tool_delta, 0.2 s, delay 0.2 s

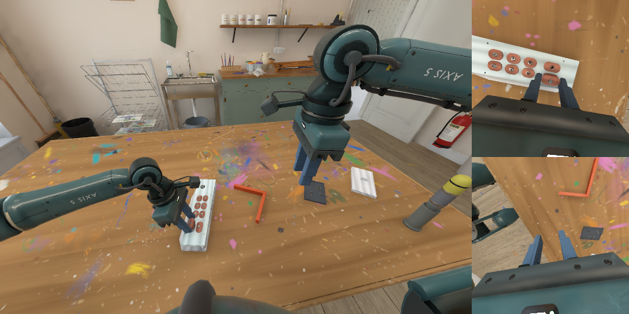R 138 231 257, -1 100 1, 2 -1 100, 33. L -141 454 282, 32 95 0, -2 0 -100, 34. Base. Camera 1273, 0 60 80, 100 0 0

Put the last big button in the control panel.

L498500508500500501466 B500500500
